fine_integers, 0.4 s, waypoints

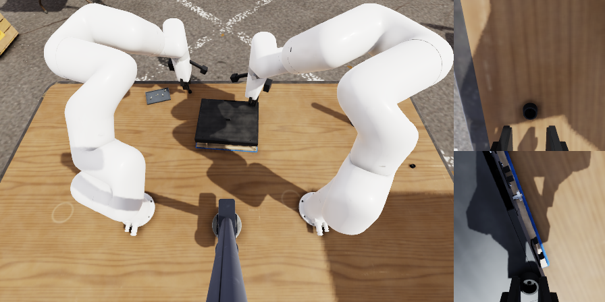R 500 -115 99, 0 0 -100, 90 -43 0, 15. L 633 190 62, 0 0 -100, -100 9 0, 30. Head 0 63. Camera -97 0 788, 45 0 -89, 0 -100 0
49982,-11527,9906,-26511,-16819,13,1548,63340,18963,6220,21241,-23134,9,3009,-9,11001

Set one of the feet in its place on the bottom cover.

49929,-11566,9637,-26526,-16832,19,0,63338,18969,6221,21242,-23129,6,3009,-33,11001
